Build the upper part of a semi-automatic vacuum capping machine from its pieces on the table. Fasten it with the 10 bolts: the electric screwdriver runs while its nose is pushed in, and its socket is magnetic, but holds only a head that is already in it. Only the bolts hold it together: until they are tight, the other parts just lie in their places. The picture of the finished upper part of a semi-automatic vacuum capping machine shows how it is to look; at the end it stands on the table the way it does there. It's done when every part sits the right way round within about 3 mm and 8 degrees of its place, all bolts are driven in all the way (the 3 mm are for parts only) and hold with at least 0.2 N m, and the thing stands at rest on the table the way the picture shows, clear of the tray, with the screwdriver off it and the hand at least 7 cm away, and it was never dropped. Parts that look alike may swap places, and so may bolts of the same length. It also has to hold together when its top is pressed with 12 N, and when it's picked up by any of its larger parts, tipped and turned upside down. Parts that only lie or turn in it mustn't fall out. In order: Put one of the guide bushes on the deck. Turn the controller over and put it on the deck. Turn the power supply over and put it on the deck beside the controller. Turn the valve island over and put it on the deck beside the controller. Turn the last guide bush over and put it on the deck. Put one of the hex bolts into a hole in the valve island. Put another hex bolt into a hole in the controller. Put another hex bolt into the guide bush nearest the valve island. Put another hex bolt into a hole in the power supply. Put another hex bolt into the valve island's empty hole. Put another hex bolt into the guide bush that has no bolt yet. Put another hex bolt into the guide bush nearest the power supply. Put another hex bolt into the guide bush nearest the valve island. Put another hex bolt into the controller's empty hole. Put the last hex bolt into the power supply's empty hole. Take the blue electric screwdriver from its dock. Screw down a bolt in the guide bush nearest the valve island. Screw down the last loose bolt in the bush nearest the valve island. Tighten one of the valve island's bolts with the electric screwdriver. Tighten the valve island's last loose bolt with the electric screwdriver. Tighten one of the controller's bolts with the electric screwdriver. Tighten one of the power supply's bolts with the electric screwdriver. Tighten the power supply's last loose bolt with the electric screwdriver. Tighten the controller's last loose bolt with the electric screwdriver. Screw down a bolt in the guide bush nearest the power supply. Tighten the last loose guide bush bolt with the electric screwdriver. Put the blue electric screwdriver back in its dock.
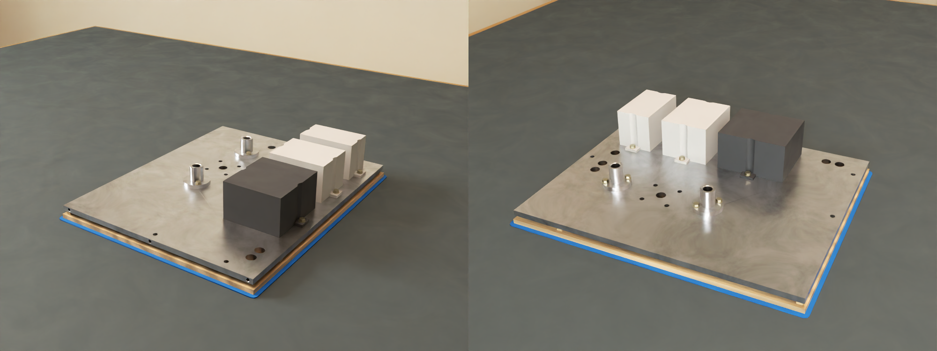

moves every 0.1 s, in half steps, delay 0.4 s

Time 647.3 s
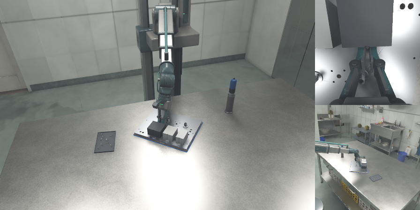C535 R495697495483594471410498544006e505638536

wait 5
R500504500
R500508500
R500514500
R500512500
R500508500
hold
hold
hold
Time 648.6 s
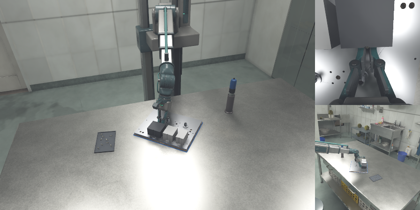C535 R495698495483594471410498544006e505639536

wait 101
R500502500500500500506
hold
hold
hold
R500502500500500500512
R501488504
R506464511500498500500
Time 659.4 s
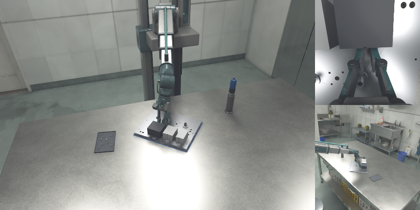C535 R495699495483594471410498544012e505639536

R492440520503496501500
R468424530506496504500
R435428531513496506500
R407442526519496506500
R386458514525494504500
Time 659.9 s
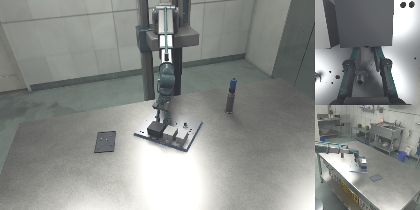C535 R496696496483594471410498544025e505635537

R374470503528494503500
R371480494532492502500
R372488485536490500500
R373492474539488497500
R374496467540486493500
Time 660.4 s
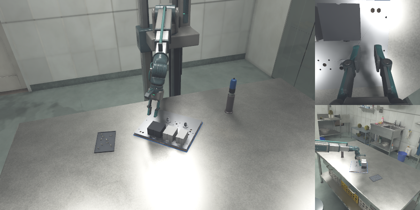C535 R480683501481596481409490540025e490624535

R378498458539486491500
R382502452540484486500
R384508445539484484500
R387514442538484483500
R393522440536486481500
